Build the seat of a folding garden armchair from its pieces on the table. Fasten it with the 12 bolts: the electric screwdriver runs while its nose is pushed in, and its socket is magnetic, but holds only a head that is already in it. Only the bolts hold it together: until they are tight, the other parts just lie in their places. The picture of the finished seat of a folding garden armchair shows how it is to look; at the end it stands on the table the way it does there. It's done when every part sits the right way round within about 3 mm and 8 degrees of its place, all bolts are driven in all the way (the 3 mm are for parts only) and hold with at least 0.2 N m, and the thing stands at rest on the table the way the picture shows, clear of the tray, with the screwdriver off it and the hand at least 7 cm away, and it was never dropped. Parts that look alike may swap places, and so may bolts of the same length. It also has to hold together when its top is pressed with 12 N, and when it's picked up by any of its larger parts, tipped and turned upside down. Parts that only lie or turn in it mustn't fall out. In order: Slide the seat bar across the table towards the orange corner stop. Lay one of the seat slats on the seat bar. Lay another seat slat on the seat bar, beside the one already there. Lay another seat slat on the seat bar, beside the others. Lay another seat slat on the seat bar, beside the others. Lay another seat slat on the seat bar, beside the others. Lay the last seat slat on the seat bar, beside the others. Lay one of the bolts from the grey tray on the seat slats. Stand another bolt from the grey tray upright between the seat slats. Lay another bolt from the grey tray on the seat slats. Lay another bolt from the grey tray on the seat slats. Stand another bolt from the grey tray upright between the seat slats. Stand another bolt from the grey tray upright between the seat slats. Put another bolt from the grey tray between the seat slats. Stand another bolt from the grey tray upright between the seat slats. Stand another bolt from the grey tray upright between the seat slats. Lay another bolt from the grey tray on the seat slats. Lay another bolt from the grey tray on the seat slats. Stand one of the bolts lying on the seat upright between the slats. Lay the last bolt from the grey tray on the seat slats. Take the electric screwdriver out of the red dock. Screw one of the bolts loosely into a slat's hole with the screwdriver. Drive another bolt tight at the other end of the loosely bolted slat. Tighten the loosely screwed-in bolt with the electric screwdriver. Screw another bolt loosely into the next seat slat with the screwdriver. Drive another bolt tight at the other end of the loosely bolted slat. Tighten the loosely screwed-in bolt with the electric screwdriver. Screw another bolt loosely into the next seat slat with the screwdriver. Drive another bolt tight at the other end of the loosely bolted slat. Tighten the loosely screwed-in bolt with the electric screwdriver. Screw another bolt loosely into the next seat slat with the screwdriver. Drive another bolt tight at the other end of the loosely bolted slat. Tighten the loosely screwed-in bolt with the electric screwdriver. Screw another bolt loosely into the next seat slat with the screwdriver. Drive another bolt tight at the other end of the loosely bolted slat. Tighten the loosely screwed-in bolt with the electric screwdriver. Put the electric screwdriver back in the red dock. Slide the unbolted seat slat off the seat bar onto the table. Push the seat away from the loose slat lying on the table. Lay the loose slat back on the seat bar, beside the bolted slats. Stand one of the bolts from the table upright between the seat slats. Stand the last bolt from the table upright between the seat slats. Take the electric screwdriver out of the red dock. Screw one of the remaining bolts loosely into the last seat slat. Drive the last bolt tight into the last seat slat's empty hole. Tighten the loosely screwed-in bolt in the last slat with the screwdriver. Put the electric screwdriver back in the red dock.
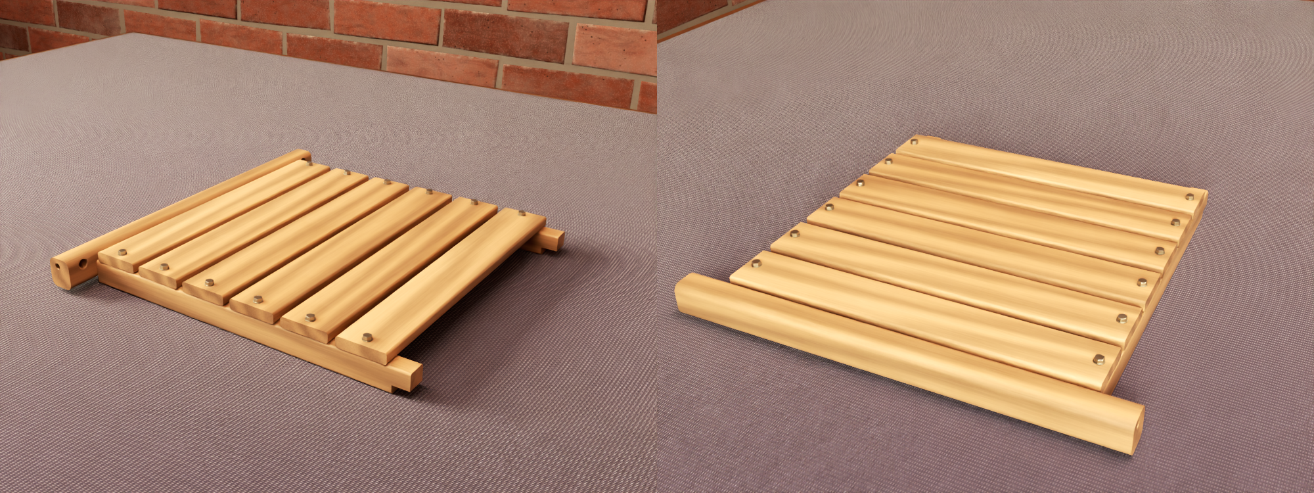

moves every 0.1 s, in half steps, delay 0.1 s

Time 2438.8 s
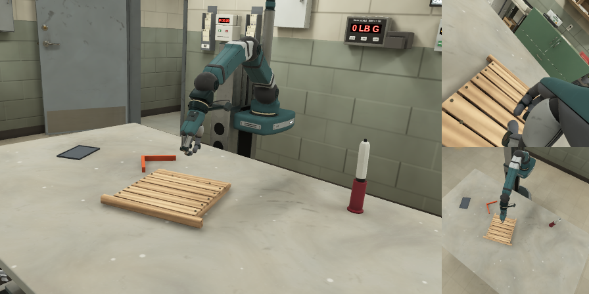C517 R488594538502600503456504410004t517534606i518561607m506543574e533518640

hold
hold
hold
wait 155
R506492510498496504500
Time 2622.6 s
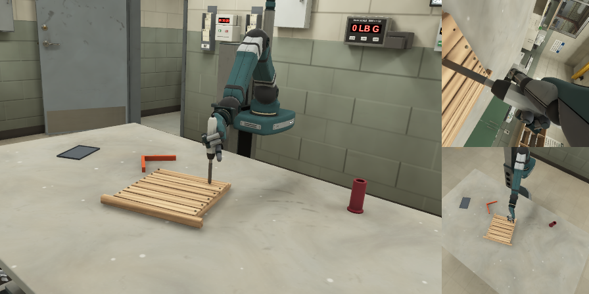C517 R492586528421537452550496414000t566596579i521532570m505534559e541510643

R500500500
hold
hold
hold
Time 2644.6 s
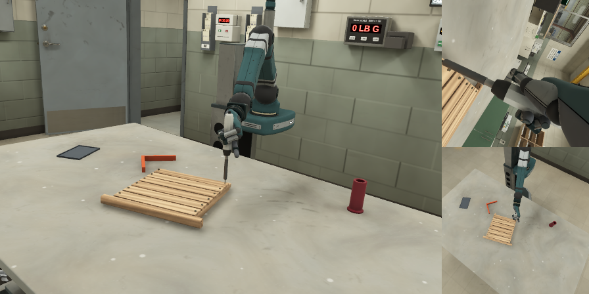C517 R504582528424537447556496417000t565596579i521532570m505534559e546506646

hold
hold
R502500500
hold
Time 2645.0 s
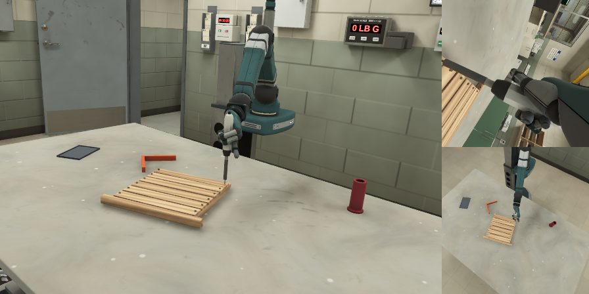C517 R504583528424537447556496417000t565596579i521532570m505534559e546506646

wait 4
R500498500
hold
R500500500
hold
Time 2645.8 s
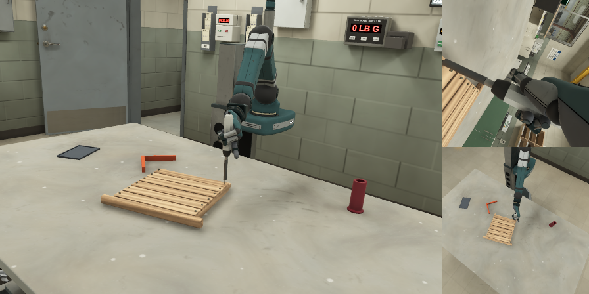C517 R504583528424537447556496417000t565596579i521532570m505534559e546506646

R500500500
R500500500
R502502500
R502502502
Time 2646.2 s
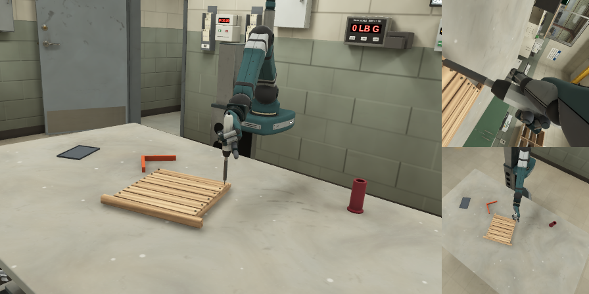C517 R504583528424537447556496417000t565596579i521532570m505534559e546507645

hold
hold
hold
hold
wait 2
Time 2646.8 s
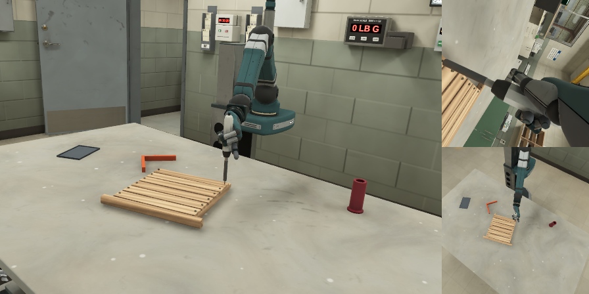C517 R504583528424537447556496417000t565596579i521532570m505534559e546507645

hold
hold
hold
hold
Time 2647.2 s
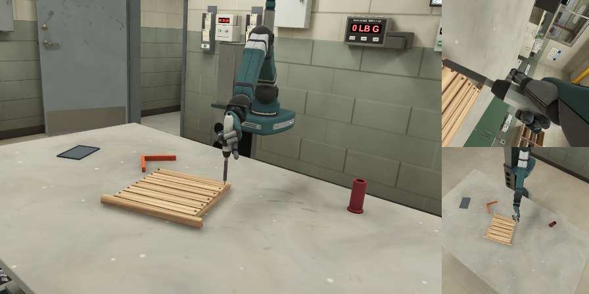C517 R504583528424537447556496417000t565596579i521532570m505534559e546507645

hold
hold
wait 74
R500500502
R500502504
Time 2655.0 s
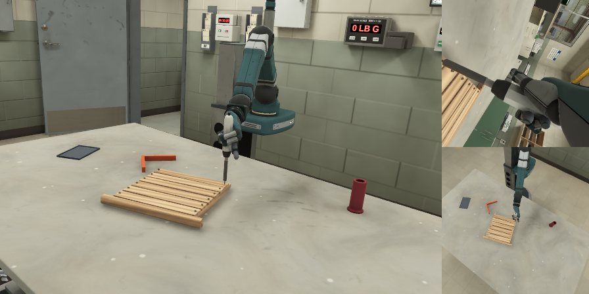C517 R504583528424537447556496417000t565596579i521532570m505534559e546507645

hold
R502500504
R502500502
R502502502
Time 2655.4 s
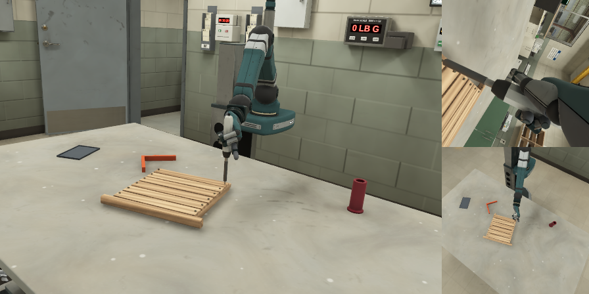C517 R504584529424538447556496417000t565596579i521532570m505534559e546507645

R502502500
R502502500
hold
R500502500
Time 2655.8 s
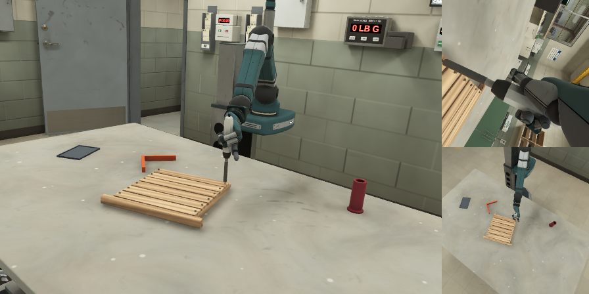C517 R504585529424538447556496417000t565596579i521532570m505534559e546507645

R500502500
R500502500
hold
R502502500
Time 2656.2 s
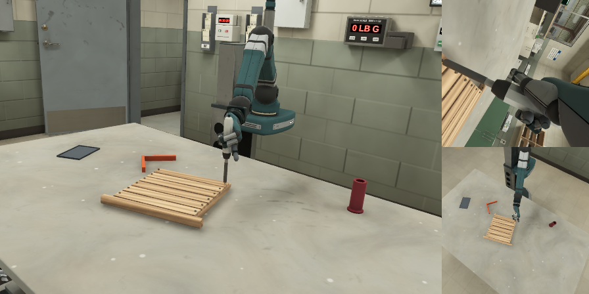C517 R504585528424538447556496417000t565596579i521532570m505534559e546507645

hold
hold
hold
hold
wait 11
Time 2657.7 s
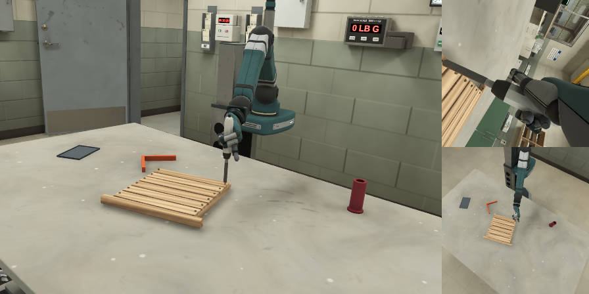C517 R505585528424538447556496417000t565596579i521532570m505534559e546507645

hold
hold
hold
hold
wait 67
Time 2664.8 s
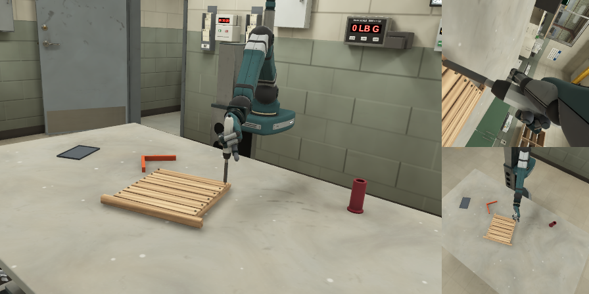C517 R505585528424538447556496417000t565596579i521532570m505534559e546507645

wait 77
R500500502
R500498502
R500494502
hold
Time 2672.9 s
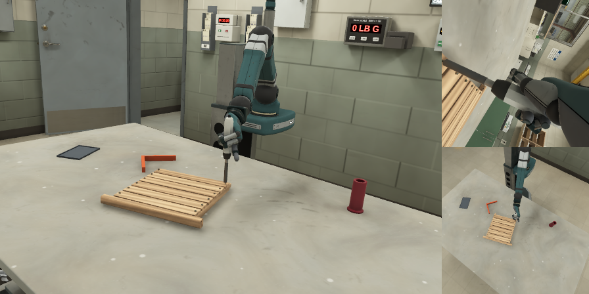C517 R505585529424538447556496417000t565596579i521532570m505534559e546507645

hold
hold
R502500500
hold
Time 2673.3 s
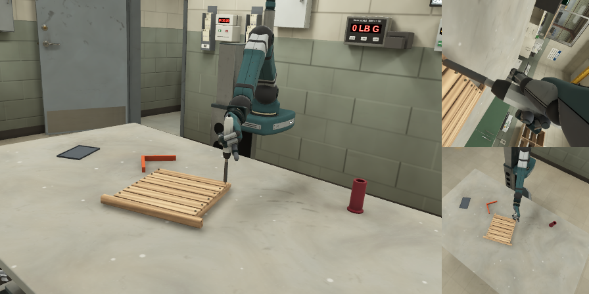C517 R504585529424538447556496417000t566596579i521532570m505534559e546507645

R502502500
hold
hold
hold
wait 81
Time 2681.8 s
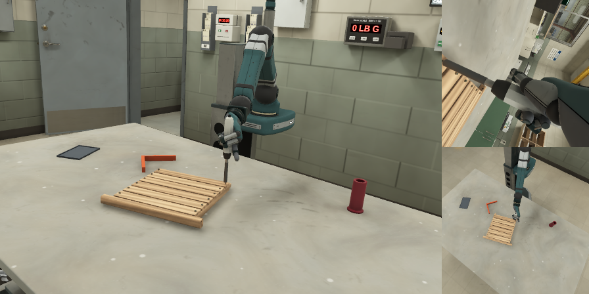C517 R505585529424538447556496417000t566596579i521532570m505534559e546507645

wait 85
R500498500
R500496500
hold
hold
R500498500
R500500500
hold
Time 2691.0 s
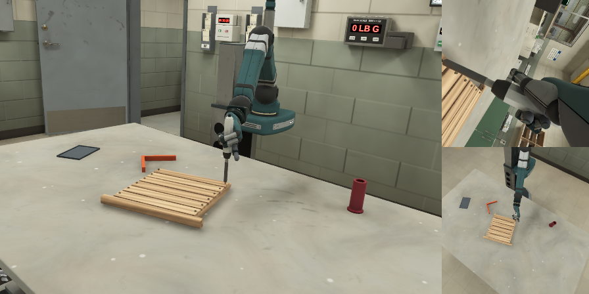C517 R505585529424538447556496417000t566596579i521532570m505534559e546507645

R502500500
R502500502
hold
hold
R502500500
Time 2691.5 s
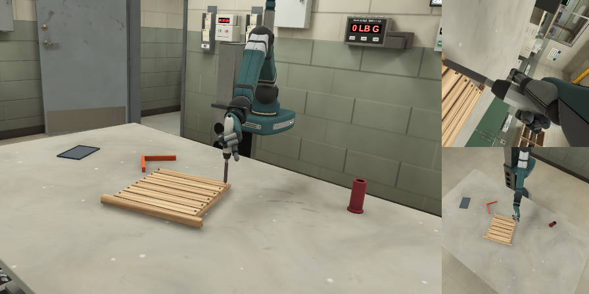C517 R505585529424537447556496417000t566596579i521532570m505534559e546507645

hold
hold
hold
hold
hold
hold
hold
hold
hold
R500500500
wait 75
R500502500
R500506500
R502508500
R502510500
hold
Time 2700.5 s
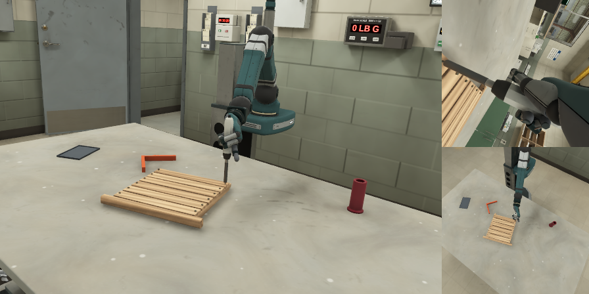C517 R505586529424538447556496417000t566596579i521532570m505534559e546507645

R500508500
R500508500
R500510502
hold
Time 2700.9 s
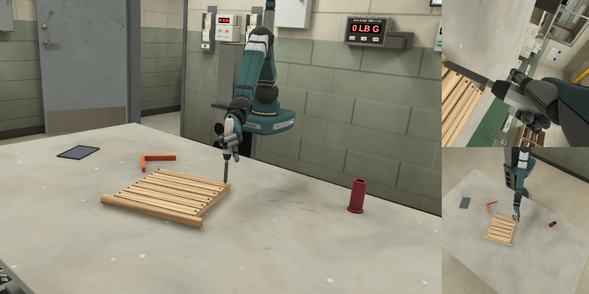C517 R505586529424538447556496417000t565596579i521532570m505534559e546507645

hold
R498510500
hold
hold
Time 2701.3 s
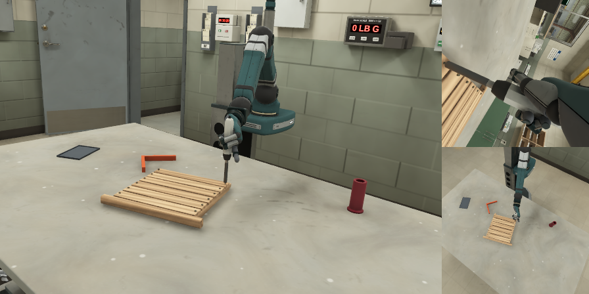C517 R505586529424538447556496417000t565596579i521532570m505534559e546507644

hold
R500510500
hold
hold
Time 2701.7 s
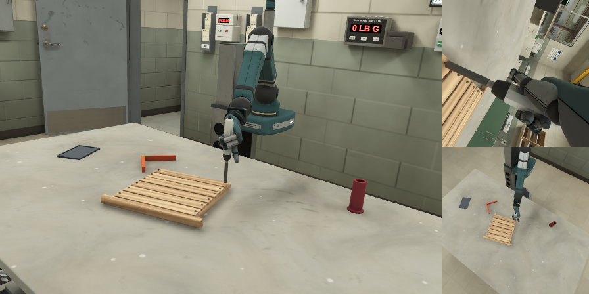C517 R505587529424538447556496417000t565596579i521532570m505534559e546508644

hold
hold
R500510502
hold
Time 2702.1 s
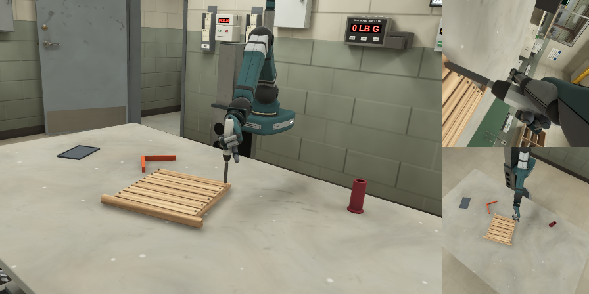C517 R505587529424538447556496417000t565596579i521532570m505534559e546508644

R498510500
R498510500
hold
hold
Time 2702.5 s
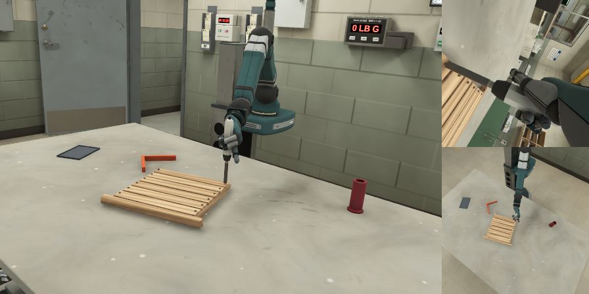C517 R505587529424538447556496417000t565596579i521532570m505534559e546508644

R500512500
hold
hold
R498510502
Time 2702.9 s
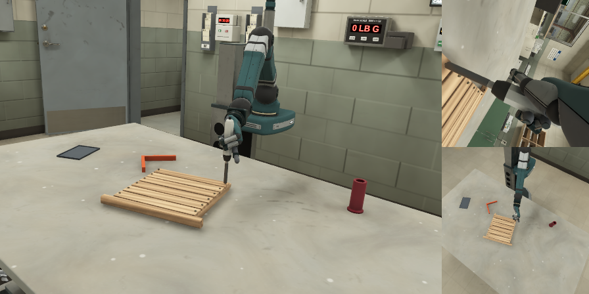C517 R505587529424538447556496417000t565596579i521532570m505534558e546508644

R498510502
hold
R498512500
hold
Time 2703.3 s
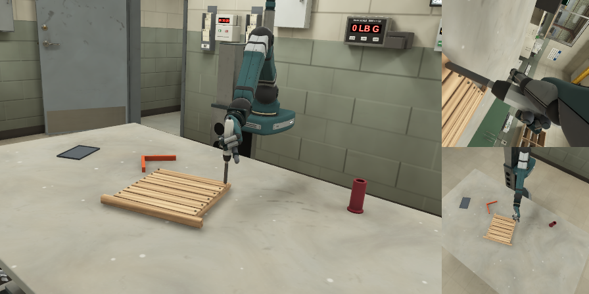C517 R505587529424538447556496417000t565596579i521532570m505534558e546508644

hold
hold
hold
hold
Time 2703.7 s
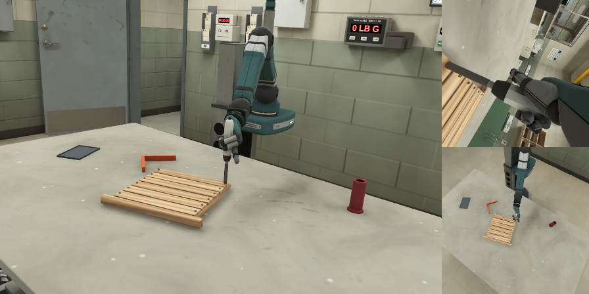C517 R505587529424538447556496417000t565596579i521532570m505534558e546508644

hold
R498512502
hold
hold
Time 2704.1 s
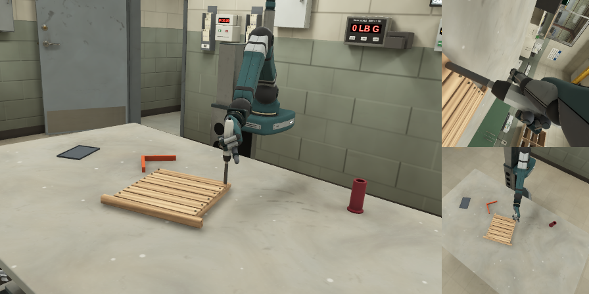C517 R505587529424538447556496417000t565596579i521532570m505534558e546508644

R500510500
hold
R498510500
R498512500
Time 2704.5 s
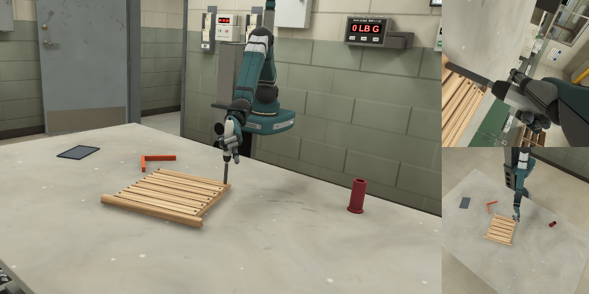C517 R505588529424538447556496417000t565596579i521532570m505534558e546508644

hold
hold
R498510502
hold
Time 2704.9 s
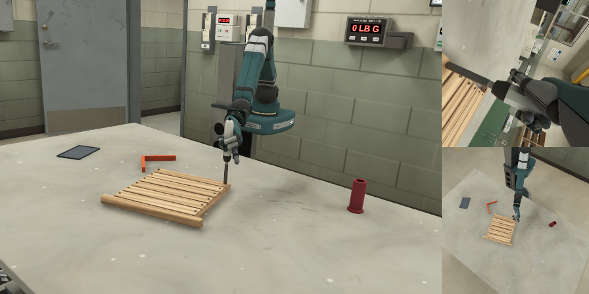C517 R505588529424538447556496417000t565596579i521532570m505534558e546508644

hold
R498510500
hold
hold
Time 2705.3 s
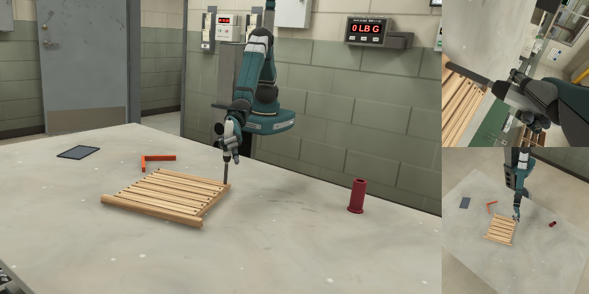C517 R505588529424538447556496417000t565596579i521532570m505534558e546508644

hold
R500510502
hold
hold
